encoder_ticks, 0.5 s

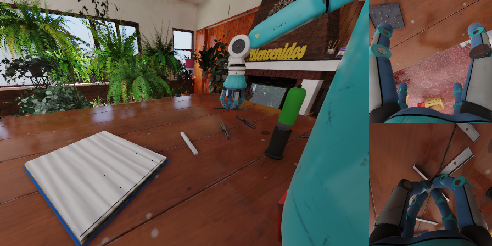R joints 56 108 -77 106 -78 63 57, 335 -565 91, 0 0 -100, -68 74 0, 2, tips 0 -8 122, 14 0 121, 0 8 122, -15 0 121. L joints 84 65 -43 110 -72 115 -21, 399 253 325, 0 0 -100, 0 -100 0, 126, tips 0 73 123, 73 0 123, 0 -73 123, -73 0 123. Torso joints 384. Base. Head -47 25. Camera 140 -68 248, 62 -66 -42, -73 -68 0
2680,3273,1174,3255,1157,2764,2701,2,0,-8,122,14,0,121,0,8,122,-15,0,121,3007,2783,1564,3297,1231,3353,1808,126,0,73,123,73,0,123,0,-73,123,-73,0,123,384,0,0,2048,1512,2333

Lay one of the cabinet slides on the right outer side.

2787,3127,1171,3346,1062,2836,2801,0,0,-5,120,11,-1,120,0,2,118,-11,-1,119,3003,2783,1563,3300,1228,3350,1807,126,0,73,123,73,0,123,0,-73,123,-73,0,123,386,0,0,2048,1514,2333
